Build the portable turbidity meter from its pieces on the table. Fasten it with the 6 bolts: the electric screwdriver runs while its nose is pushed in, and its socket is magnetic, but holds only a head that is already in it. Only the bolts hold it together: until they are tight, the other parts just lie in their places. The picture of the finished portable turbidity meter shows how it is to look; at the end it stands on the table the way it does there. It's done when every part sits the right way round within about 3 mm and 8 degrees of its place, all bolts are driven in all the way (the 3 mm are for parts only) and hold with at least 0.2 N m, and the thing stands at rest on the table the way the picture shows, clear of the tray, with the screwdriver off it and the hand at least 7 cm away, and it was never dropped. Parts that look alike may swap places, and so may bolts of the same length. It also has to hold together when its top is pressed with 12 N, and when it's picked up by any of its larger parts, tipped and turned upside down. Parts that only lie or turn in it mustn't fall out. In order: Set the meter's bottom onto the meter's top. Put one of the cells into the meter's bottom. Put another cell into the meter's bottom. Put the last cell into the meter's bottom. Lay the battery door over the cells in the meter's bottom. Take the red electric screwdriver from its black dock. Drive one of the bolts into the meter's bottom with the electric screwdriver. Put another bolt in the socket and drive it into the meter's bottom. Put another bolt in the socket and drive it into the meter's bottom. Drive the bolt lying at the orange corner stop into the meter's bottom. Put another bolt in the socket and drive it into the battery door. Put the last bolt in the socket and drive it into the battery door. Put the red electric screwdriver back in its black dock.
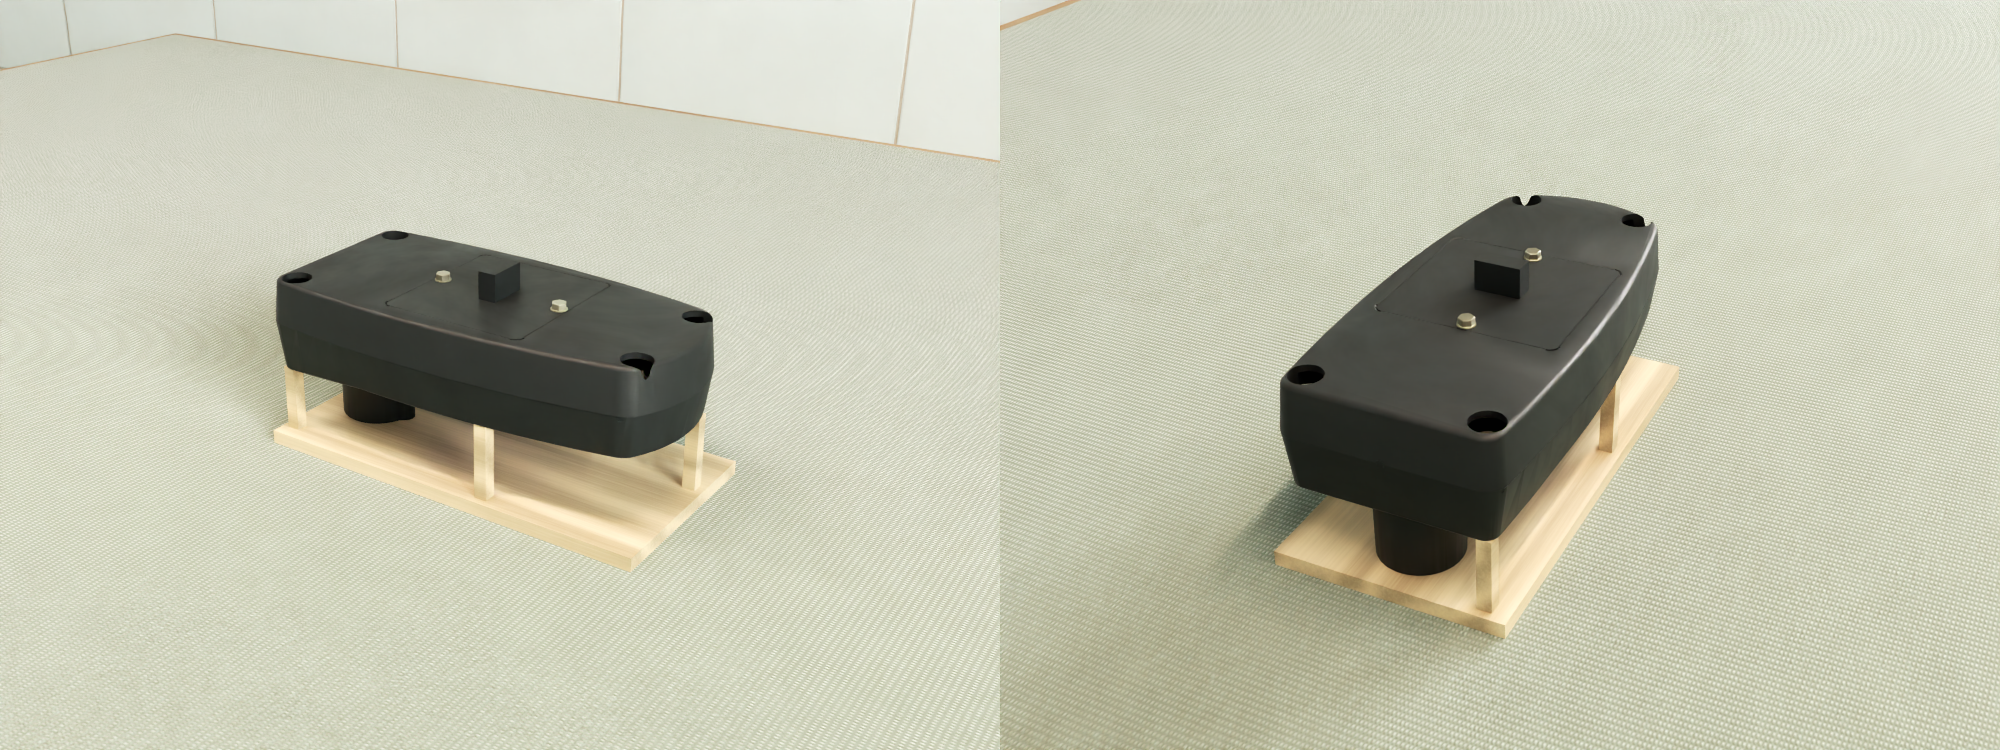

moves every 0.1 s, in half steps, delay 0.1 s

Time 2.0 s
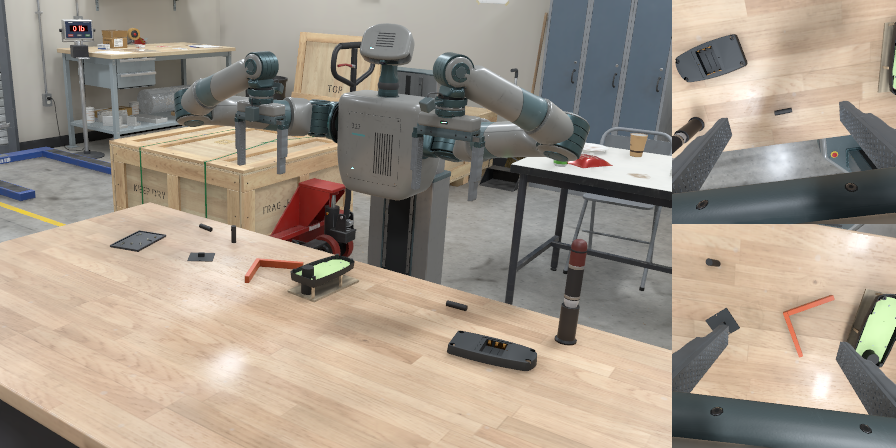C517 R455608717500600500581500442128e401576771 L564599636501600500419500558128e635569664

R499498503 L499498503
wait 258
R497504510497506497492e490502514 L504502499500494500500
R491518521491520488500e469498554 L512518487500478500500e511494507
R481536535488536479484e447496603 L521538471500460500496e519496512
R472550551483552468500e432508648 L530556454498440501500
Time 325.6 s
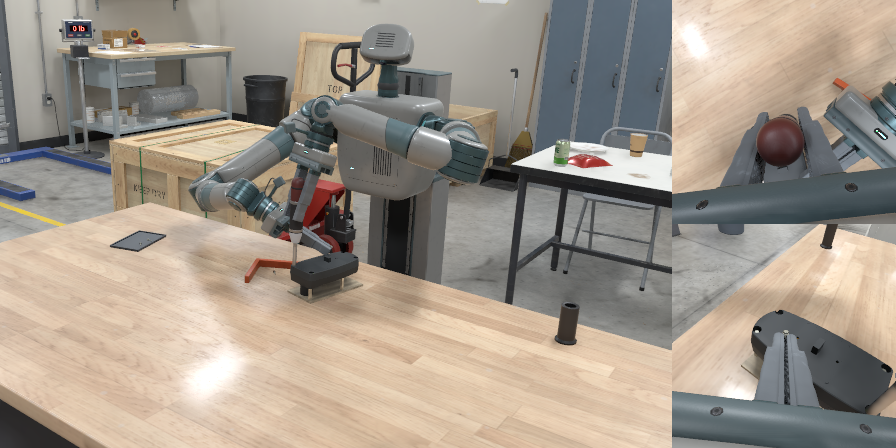C517 R503654686585546476473500404002e410642777 L479626667471594480443500582033e576582652

hold
hold
hold
hold
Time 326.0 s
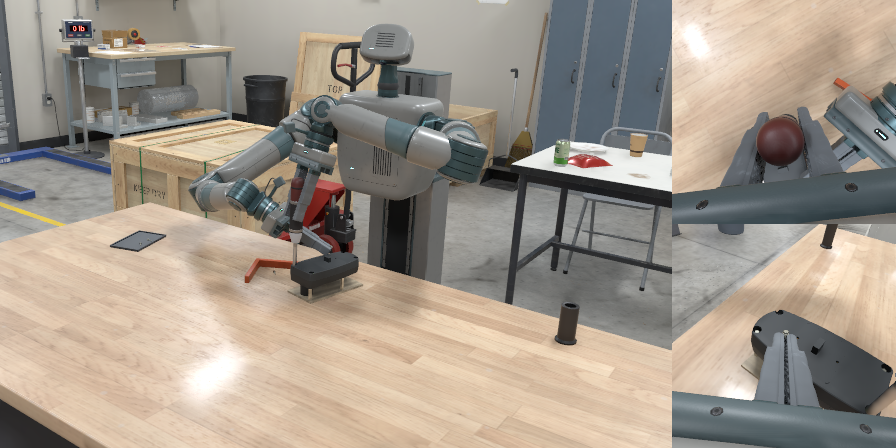C517 R503654686585546476473500404002e410642777 L479626667472594480443500582033e576582652

hold
hold
hold
hold
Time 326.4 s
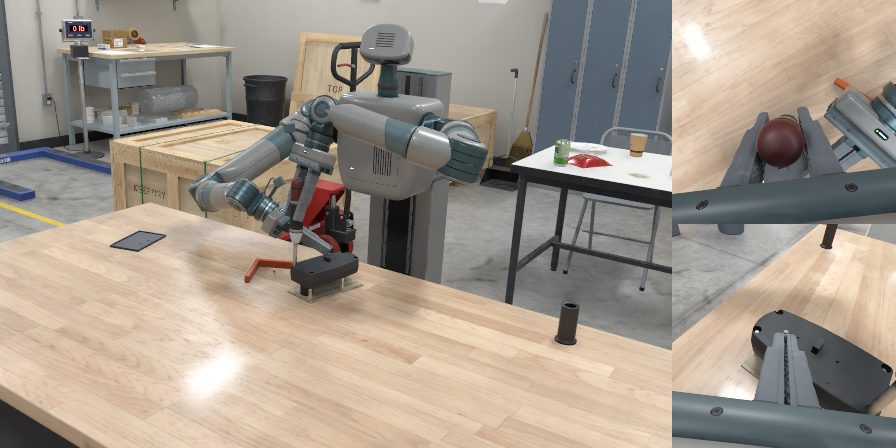C517 R503654686585546476473500404002e410642777 L479626667471594480443501582033e576582652

hold
hold
hold
hold
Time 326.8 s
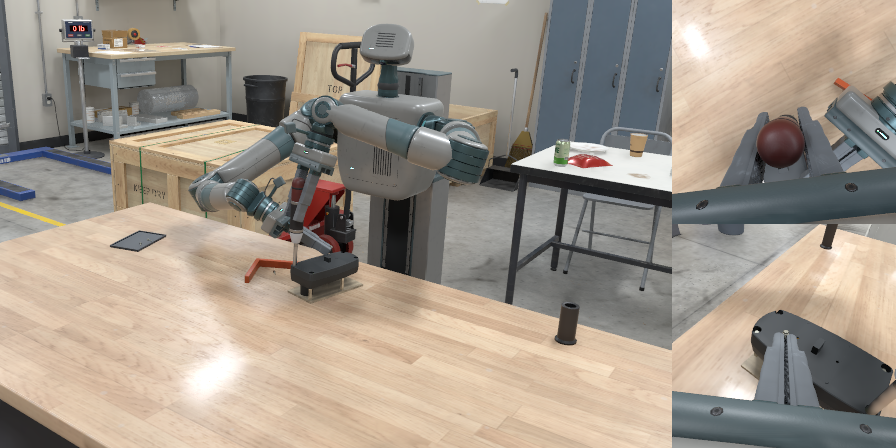C517 R503654686585546476473500404002e410642777 L479626667471594480443500582033e576582652

hold
hold
hold
hold
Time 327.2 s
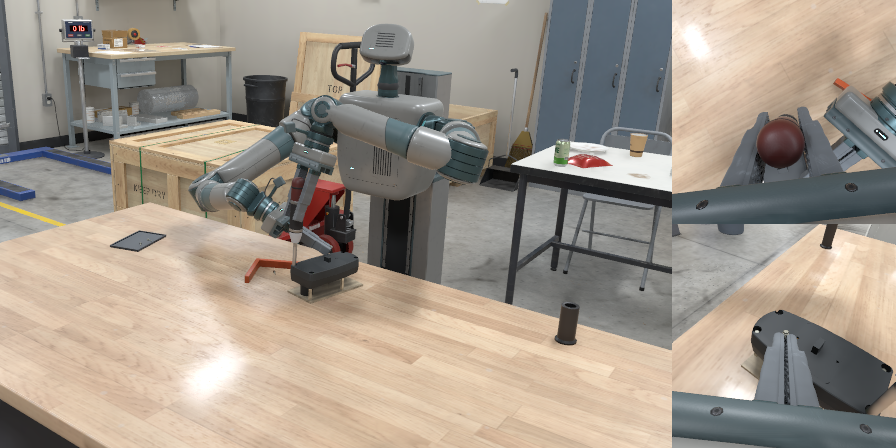C517 R503654686585546476473500404002e410642777 L479626667472594480443500582033e576582652

hold
hold
L502508499
L502504499
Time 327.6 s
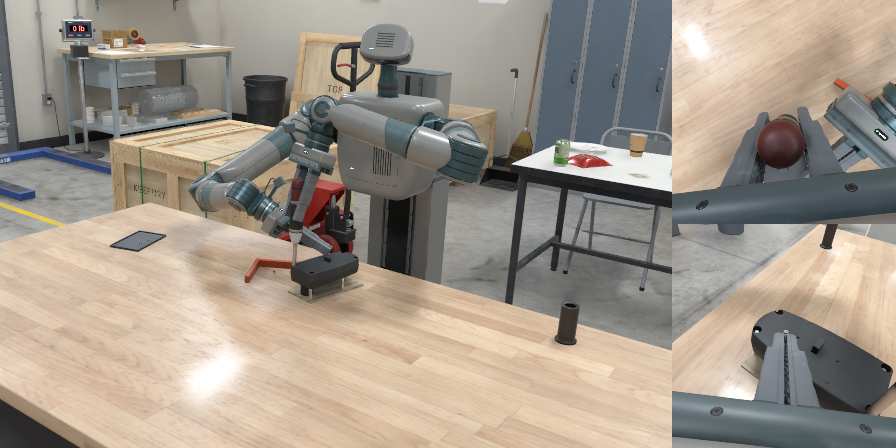C517 R503654686585546476473500404002e410642777 L479626667472594480443500582033e576582652

L502508499
L502504499
hold
hold
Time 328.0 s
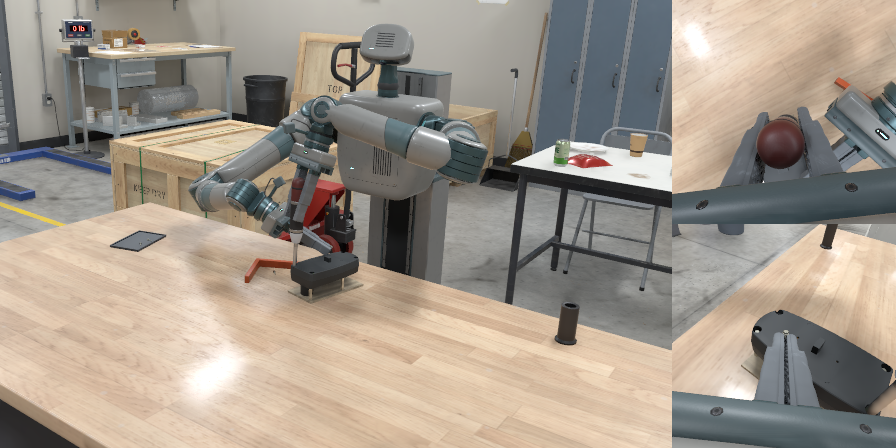C517 R503654686585546476473500404002e410642777 L479626667471594480443500582033e577582652

L500506500
L500506500
hold
hold
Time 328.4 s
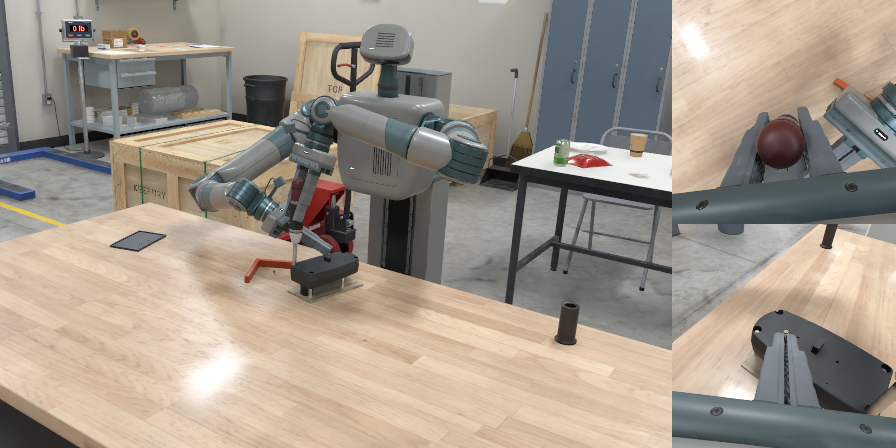C517 R503654686585546476473500404002e410642777 L479626667472594480443501582033e576582652

hold
hold
L502504499
hold
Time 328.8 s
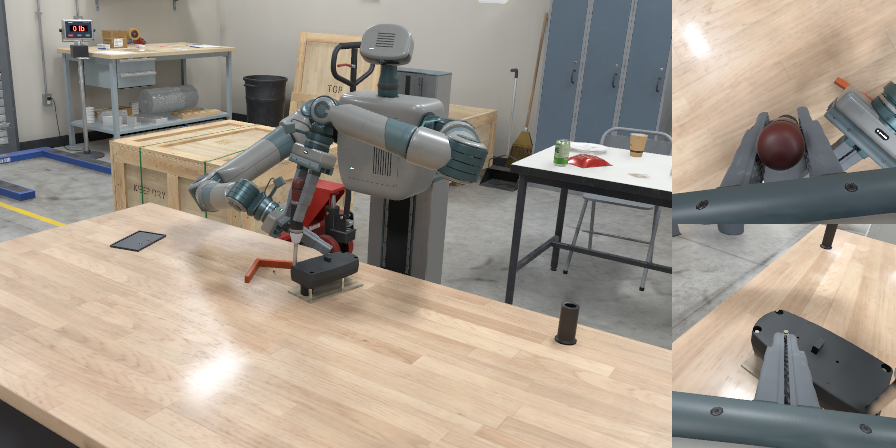C517 R503654686585546476473500404002e410642777 L479626667472594480443500582033e576582652

hold
hold
hold
hold
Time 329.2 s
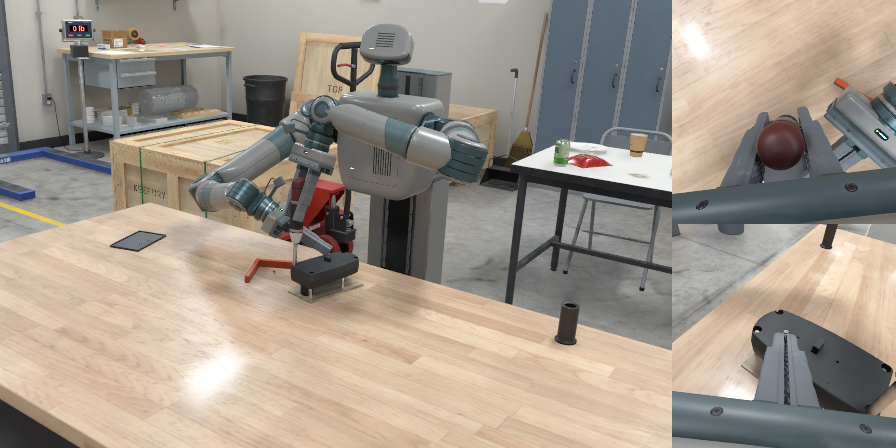C517 R503654686585546476473500404002e410642777 L479626667471594480443500582033e576582652

hold
hold
L502508499
L502506499
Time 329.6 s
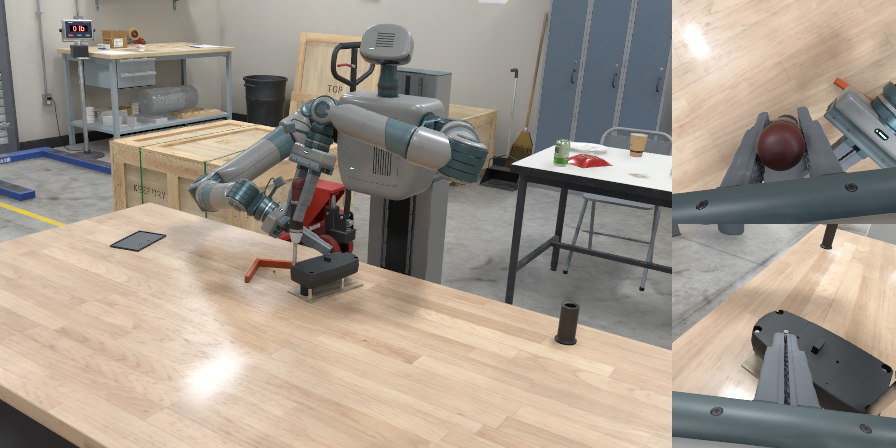C517 R503654686585546476473500404002e410642777 L479626667472594480443500582033e576582652

L502508499
L500504500
hold
hold
